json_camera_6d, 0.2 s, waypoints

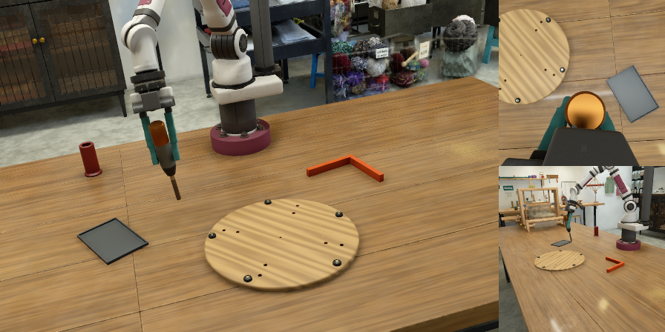R -172 -19 1117, 19 97 15, -98 20 0, 33. Camera 634, -10 -89 -45
{"arm": {"position": [-0.172, -0.019, 1.117], "rotation": [0.030, 0.145, -0.989, -0.981, 0.195, -0.001], "gripper": 0.033}}

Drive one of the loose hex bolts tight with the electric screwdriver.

{"arm": {"position": [-0.131, -0.002, 1.084], "rotation": [0.075, 0.095, -0.993, -0.980, 0.190, -0.056], "gripper": 0.001}}
